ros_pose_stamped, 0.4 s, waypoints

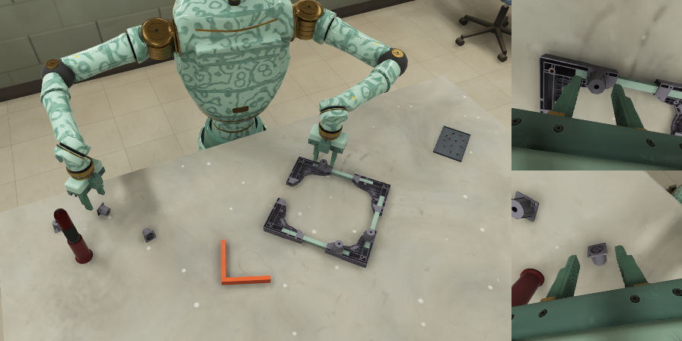R 459 -509 64, 0 0 -100, -82 57 0, 51. L 469 206 57, -2 0 -100, 61 79 -1, 44. Base. Camera 1338 -238 1086, -64 16 -75, 24 97 0
right_pose: {position: {x: 0.4595, y: -0.5094, z: 0.0638}, orientation: {x: 0.466, y: -0.885, z: 0.001, w: 0.001}}
right_gripper: {position: 0.0510}
left_pose: {position: {x: 0.4689, y: 0.2064, z: 0.0567}, orientation: {x: -0.324, y: -0.946, z: 0.003, w: 0.007}}
left_gripper: {position: 0.0439}
base: {forward: 0.0000, left: 0.0000, turn_left: 0.000}

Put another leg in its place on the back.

right_pose: {position: {x: 0.4612, y: -0.5089, z: 0.0330}, orientation: {x: 0.466, y: -0.885, z: 0.001, w: 0.000}}
right_gripper: {position: 0.0497}
left_pose: {position: {x: 0.4639, y: 0.2352, z: 0.1097}, orientation: {x: -0.328, y: -0.945, z: 0.003, w: 0.006}}
